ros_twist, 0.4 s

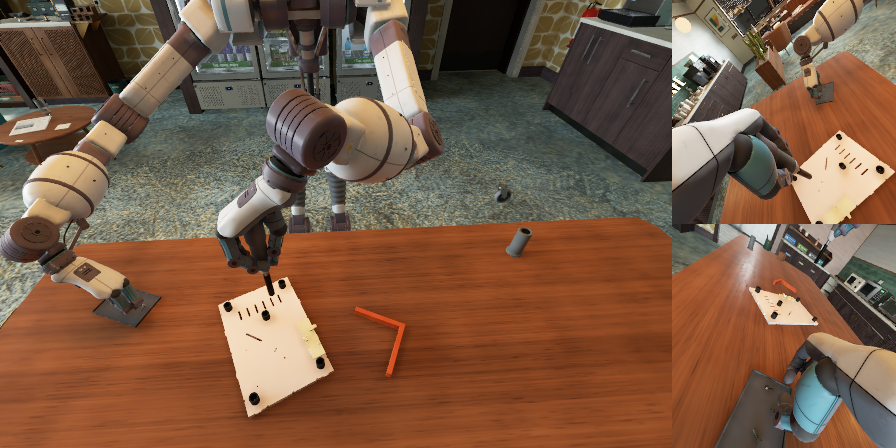R 651 -495 804, 0 1 -100, 43 90 0, 7, tips 24 38 133, 26 78 136, 9 54 93. L 754 -80 1074, 7 9 -99, -27 96 7, 5, tips 20 -44 152, 33 -80 156, 8 -59 149. Base. Camera 1112 38 1487, -73 3 -68, 5 100 -2

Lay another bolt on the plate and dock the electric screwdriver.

right_twist: {linear: {x: -0.012, y: 0.027, z: -0.064}, angular: {x: 0.00, y: -0.02, z: 0.00}}
right_gripper: {position: 0.007}
right_thumb: {thumb_x: 0.000, thumb_y: 0.000, thumb_z: 0.000}
right_index: {index_x: 0.000, index_y: 0.000, index_z: 0.000}
right_middle: {middle_x: 0.000, middle_y: 0.000, middle_z: 0.000}
left_twist: {linear: {x: 0.000, y: 0.000, z: 0.000}, angular: {x: 0.00, y: 0.00, z: 0.00}}
left_gripper: {position: 0.000}
left_thumb: {thumb_x: 0.000, thumb_y: 0.000, thumb_z: 0.000}
left_index: {index_x: 0.000, index_y: 0.000, index_z: 0.000}
left_middle: {middle_x: 0.000, middle_y: 0.000, middle_z: 0.000}
cmd_vel: {linear: {x: 0.000, y: 0.000}, angular: {z: 0.000}}
